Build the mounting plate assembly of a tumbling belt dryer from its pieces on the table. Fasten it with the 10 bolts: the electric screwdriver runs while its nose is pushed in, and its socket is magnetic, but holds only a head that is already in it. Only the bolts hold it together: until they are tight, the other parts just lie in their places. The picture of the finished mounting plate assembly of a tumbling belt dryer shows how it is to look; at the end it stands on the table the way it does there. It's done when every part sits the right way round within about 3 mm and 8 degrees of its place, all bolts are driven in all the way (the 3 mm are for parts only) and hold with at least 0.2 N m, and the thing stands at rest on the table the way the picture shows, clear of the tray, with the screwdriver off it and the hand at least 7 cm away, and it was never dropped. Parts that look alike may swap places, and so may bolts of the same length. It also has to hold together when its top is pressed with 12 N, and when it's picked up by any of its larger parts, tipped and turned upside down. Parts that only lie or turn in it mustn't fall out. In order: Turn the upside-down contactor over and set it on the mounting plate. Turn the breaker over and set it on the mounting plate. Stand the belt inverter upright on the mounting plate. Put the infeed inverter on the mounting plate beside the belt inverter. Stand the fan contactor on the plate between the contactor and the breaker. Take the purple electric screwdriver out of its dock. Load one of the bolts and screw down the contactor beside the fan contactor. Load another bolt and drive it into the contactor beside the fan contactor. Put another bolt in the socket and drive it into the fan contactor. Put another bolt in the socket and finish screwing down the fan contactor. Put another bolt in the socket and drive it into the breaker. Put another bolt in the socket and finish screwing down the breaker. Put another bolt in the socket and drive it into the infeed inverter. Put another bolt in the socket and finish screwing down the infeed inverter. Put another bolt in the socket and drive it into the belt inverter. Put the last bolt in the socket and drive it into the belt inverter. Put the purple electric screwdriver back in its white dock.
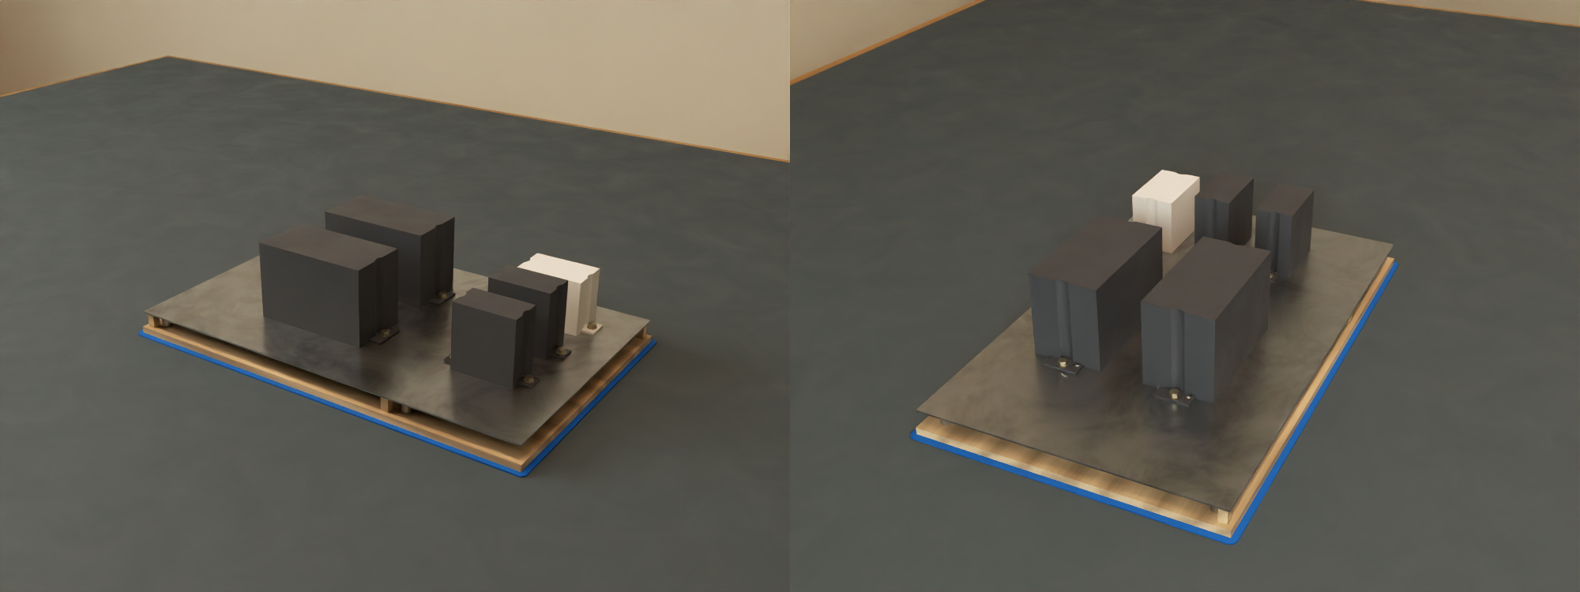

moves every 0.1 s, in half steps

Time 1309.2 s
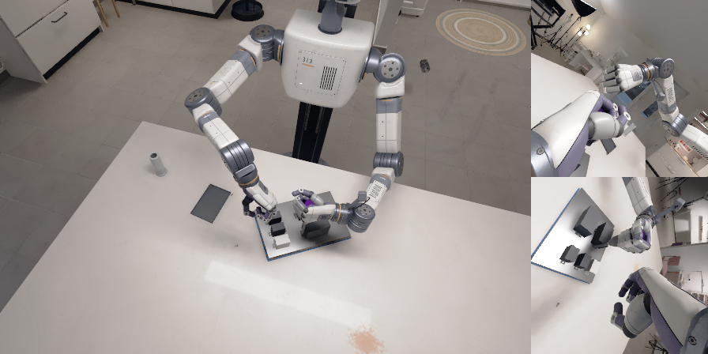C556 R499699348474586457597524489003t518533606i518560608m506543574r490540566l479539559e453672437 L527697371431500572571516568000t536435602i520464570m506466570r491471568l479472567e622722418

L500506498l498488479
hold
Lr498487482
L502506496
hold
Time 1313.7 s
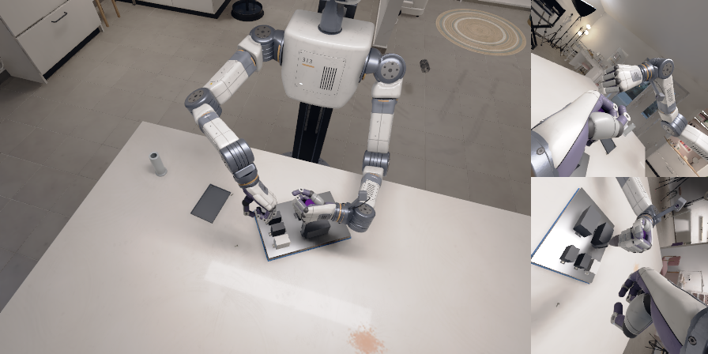C556 R499699348474587457597524489003t518533606i518560608m506543574r490540566l479539559e453673437 L527696371431500572571516568000t536435602i520464570m505466570r491471568l479472567e613727422

L500494496t498496498
L500492496
L500490498
L500486500
L500486502
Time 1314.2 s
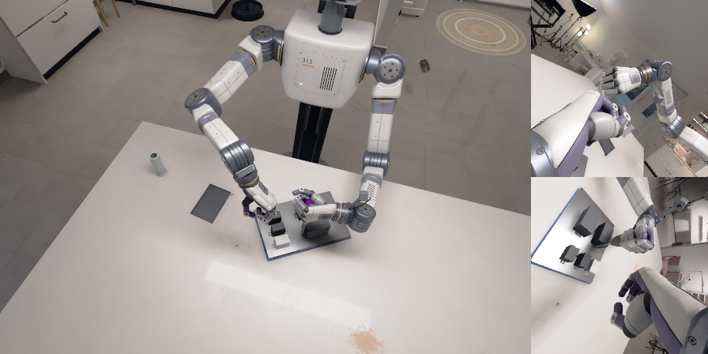C556 R499699348474587457597524489003t518533606i518560608m506543574r490540566l479539559e453672437 L527694370431498572571516568000t536435602i520464570m505466570r491471568l479472567e612726422

L500486502t498496497r498487482
L500490500
L500494500
Li501493486
hold
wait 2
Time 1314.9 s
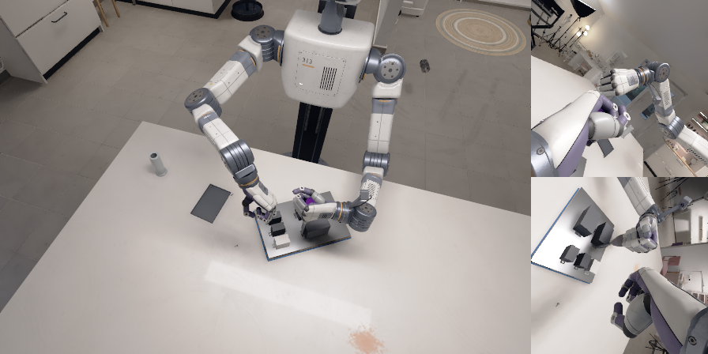C556 R499700347474587457597524489003t518533606i518560608m506543574r490540566l479539559e453672437 L527693370431499573571516568000t536435601i520464570m505466570r491471568l479472567e612726421

Ll499487479
hold
hold
hold
hold
hold
Lt498497499r499487482
hold
hold
hold
Ll498487480
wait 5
Lt498496498
hold
Li502493486
hold
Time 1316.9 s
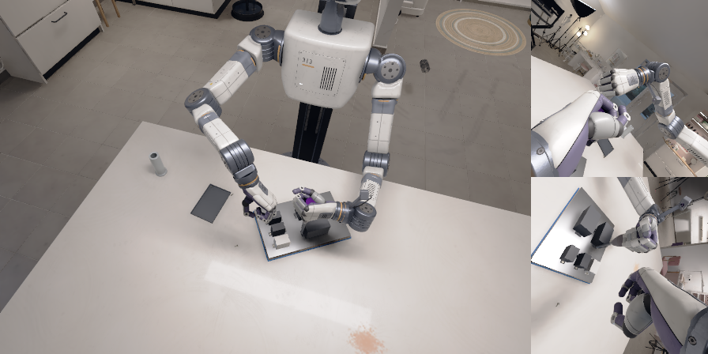C556 R499700347474587457597524489003t518533606i518560608m506543574r490540566l479539559e453673437 L527693370431499573571516568000t536435602i520464570m505466570r491471568l479472567e612726421

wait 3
Lt498496497
L500496502
L500486500
L500472500
L500450500
L500434502
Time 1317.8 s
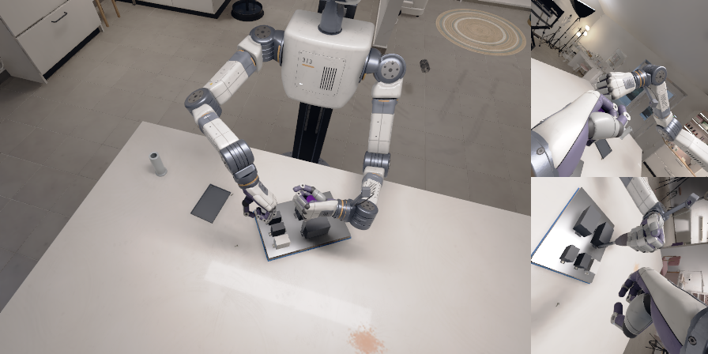C556 R499700347474587457597524489003t518533606i518560608m506543574r490540566l479539559e453673437 L527688370431499573571516568000t536434601i520464570m505466570r491471568l479472567e612725420

R500498500 L496430500i501493486
L492440500
L490468498
R500500500 L490500500
L496530500
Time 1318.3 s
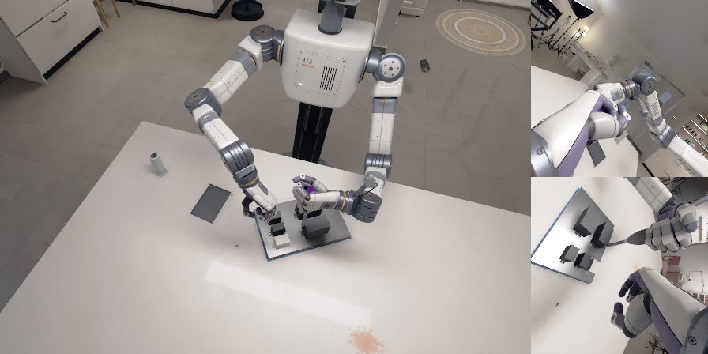C556 R499699347474587457597524489003t518533606i518560608m506543574r490540566l479539559e454672437 L525677370431499573571516568000t536434601i520464570m505466570r491471568l479472567e611721415

L502546500
L506548500t498497499
L506542500
R500500500 L504534502498500498500
L504528502
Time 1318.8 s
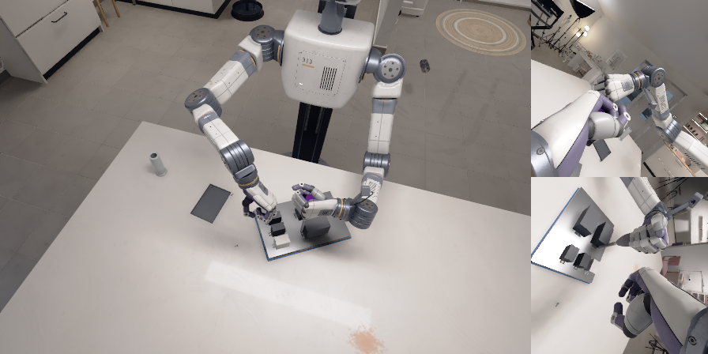C556 R499699347474587457597524489003t518533606i518560608m506543574r490540566l479539559e454672437 L526688370431499573571516568000t536435602i520464570m505466570r491471568l479472567e612724419

L502518502
L502510500l498488479
L500504502
hold
hold
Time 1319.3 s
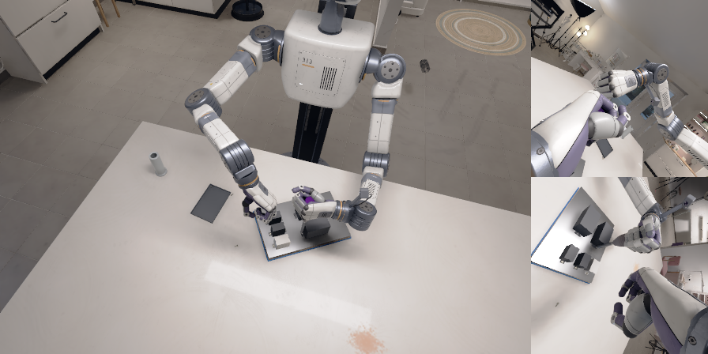C556 R499699347474587457597524489003t518533606i518560608m506543574r490540566l479539559e454672437 L527691370431499573571516568000t536435602i520464570m505466570r491471568l479472567e612725421

Lt497497498
hold
hold
Ll499487479
Li502493486
hold
hold
hold
L500500500
hold
Lt498496498
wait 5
Li501493486
hold
hold
hold
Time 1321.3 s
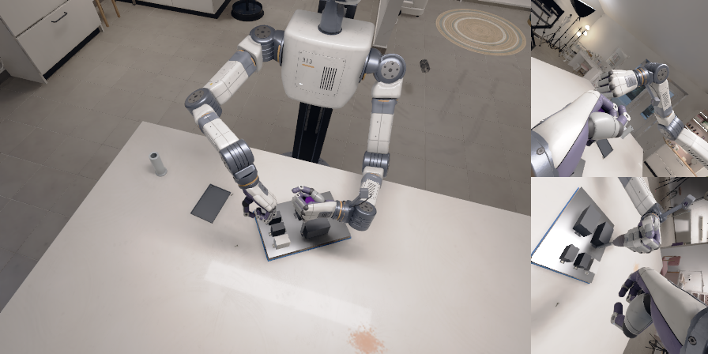C556 R499699347474587457597524489003t518533606i518560608m506543574r490540566l479539559e454672437 L527691370431499573571516568000t536435602i520464570m505466570r491471568l479472567e612725421

Lt499496498
Ll498488480
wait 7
Lt498496498
hold
Li502493486
Ll499487479
hold
hold
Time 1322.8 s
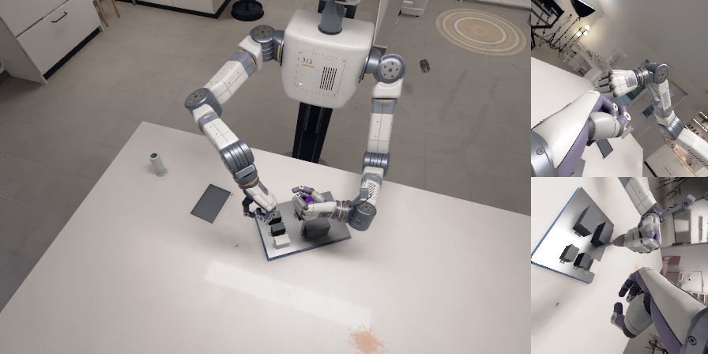C556 R499699347474587457597524489003t518533606i518560608m506543574r490540566l479539559e454672437 L527691370431499573571516568000t536435602i520464570m505466570r491471568l479472567e612725421

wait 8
Lt497496498
Li501493486
hold
Ll498487480
hold
hold
Lt498496497
hold
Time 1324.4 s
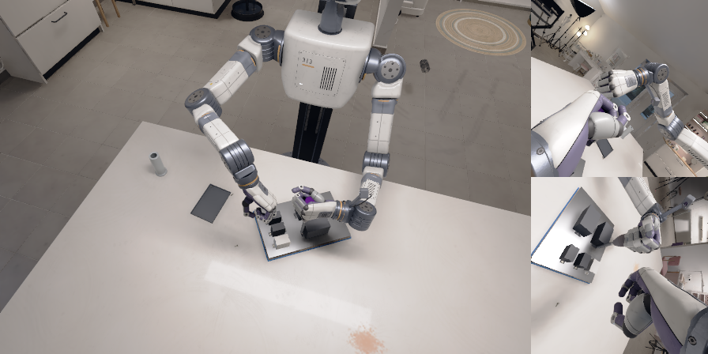C556 R499699347474587457597524489003t518533606i518560608m506543574r490540566l479539559e454672437 L527691370431499573571516568000t536435602i520464570m505466570r491471568l479472567e612725421

hold
hold
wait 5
Lt498497499
hold
hold
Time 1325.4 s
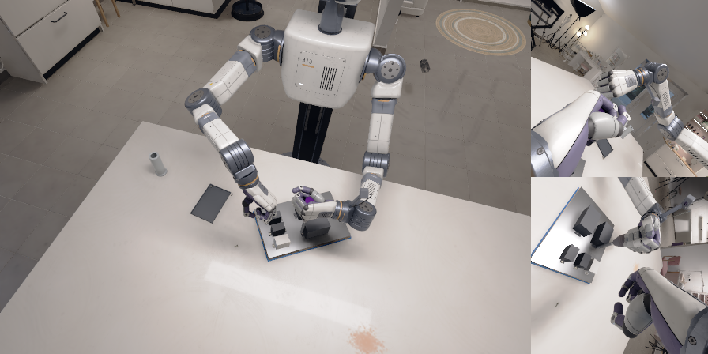C556 R499699347474587457597524489003t518533606i518560608m506543574r490540566l479539559e454672437 L527691370431499573571516568000t536435602i520464570m505466570r491471568l479472567e612725421

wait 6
Li502493485
Lm501491488
hold
hold
Lm500492487
hold
hold
Lt498496498
hold
hold
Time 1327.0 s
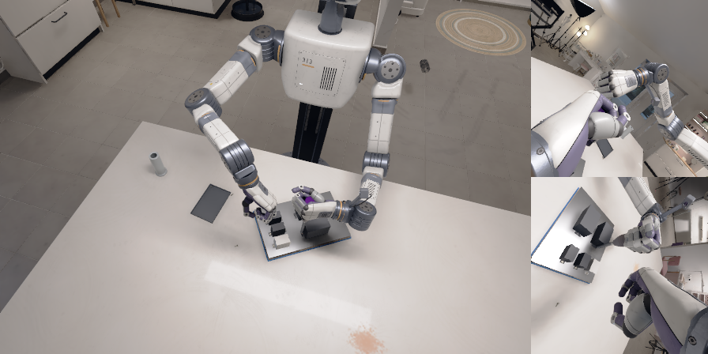C556 R499699347474587457597524489003t518533606i518560608m506543574r490540566l479539559e454672437 L527691370431499573571516568000t536435602i520464570m506465570r491471568l479472567e612725421

hold
hold
Lt498496497
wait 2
L502504504
L504508506i501493486
L506510506
L506508504m500492486
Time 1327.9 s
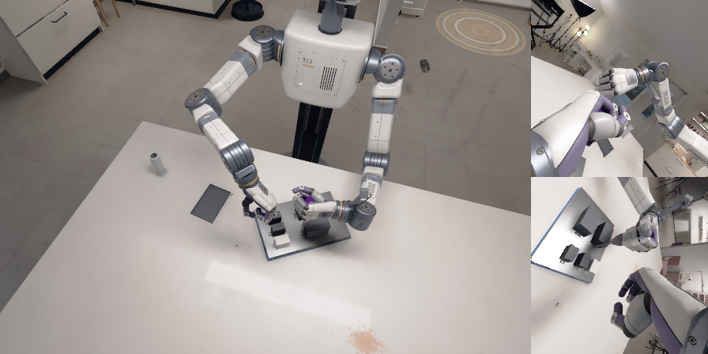C556 R499699347474587457597524489003t518533606i518560608m506543574r490540566l479539559e454672437 L527693371431499573571516568000t536434601i520464570m506465570r491471568l479472567e612726422

L506510504
L504510504
hold
L500502500t498497499
L500502500
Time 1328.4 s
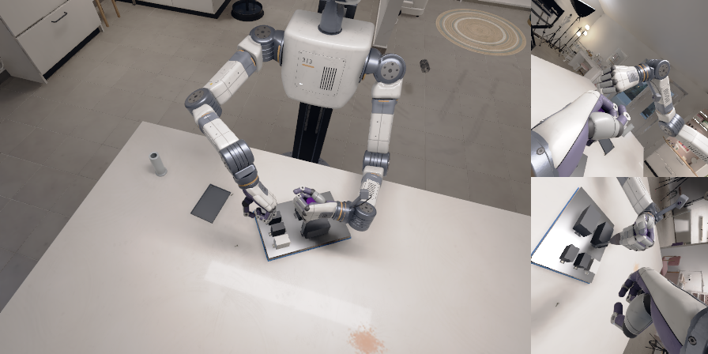C556 R499699347474587457597524489003t518533606i518560608m506543574r490540566l479539559e454672437 L528695372431499573572517568000t536434601i520464570m506465570r491471568l479472567e613727423

hold
L500502500l498488479
L498502500
L498502500
L498502500m499492486
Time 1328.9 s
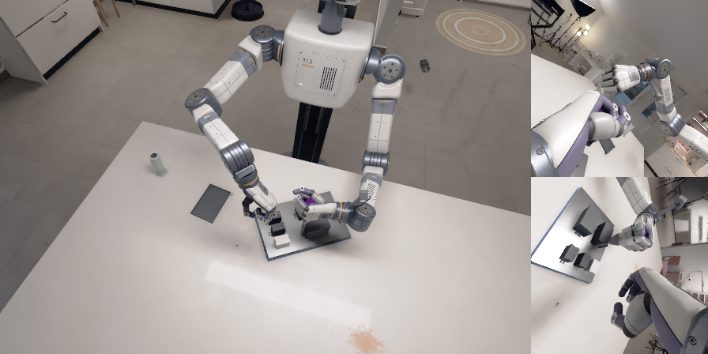C556 R499699347474587457597524489003t518533606i518560608m506543574r490540566l479539559e454672437 L528696371431499573572516568000t536435602i520464570m506465570r491471568l479472567e613727423

L498502500
L498502500
L498500504m500492486
L500502506
L502502506l499487479
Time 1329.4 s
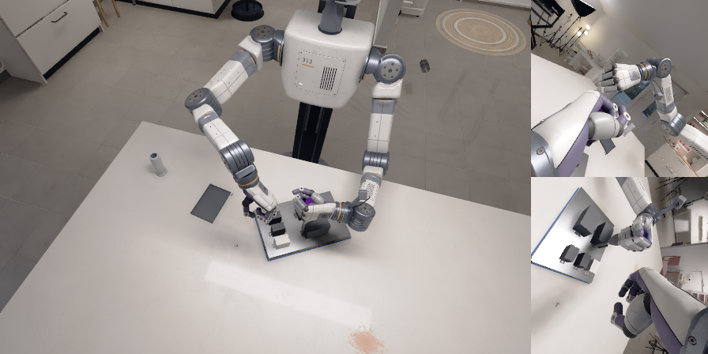C556 R499699347474587457597524489003t518533606i518560608m506543574r490540566l479539559e454672437 L527696372431500573572516568000t536435602i520464570m505465570r491471568l479472567e613727423

L504500502
L504500498
L504500494
L500502494
L498500496
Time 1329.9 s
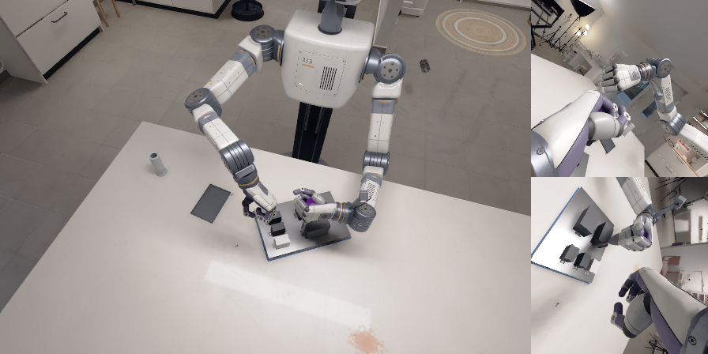C556 R499699347474587457597524489003t518533606i518560608m506543574r490540566l479539559e454672437 L528696371431499573572516568000t536435602i520464570m505465570r491471568l479472567e613727423

L496500500
L496500504
L500500504t498496498m501492486
L502500504
L504500502
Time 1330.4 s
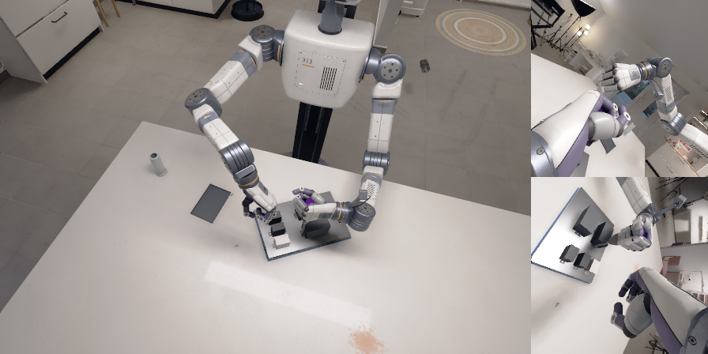C556 R499699347474587457597524489003t518533606i518560608m506543574r490540566l479539559e454672437 L528696372431500573572516568000t536435602i520464570m506465570r491471568l479472567e613727423

hold
L500500498
Lm500492486
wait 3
Ll498487480
hold
hold
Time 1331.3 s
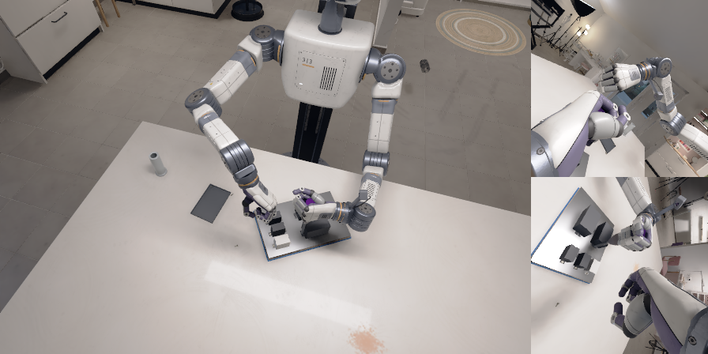C556 R499699347474587457597524489003t518533606i518560608m506543574r490540566l479539559e454672437 L528696372431500573572516568000t536435602i520464570m505465570r491471568l479472567e613727423

hold
Lt498496497
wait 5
Lr498487482
Lt498497499m499492486
L500502500
L500504500
L500506500
Li502493486
L500506498
L500506498m500492486
L500506498
hold
L500508498
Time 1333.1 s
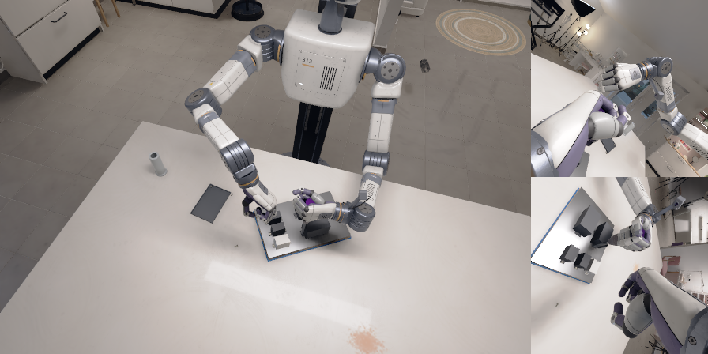C556 R499699347474587457597524489003t518533606i518560608m506543574r490540566l479539559e454672437 L528697372431500573572516568000t536435602i520464570m505465570r491471568l479472567e613727423

hold
hold
Lm500492485r499487482
hold
L500508498
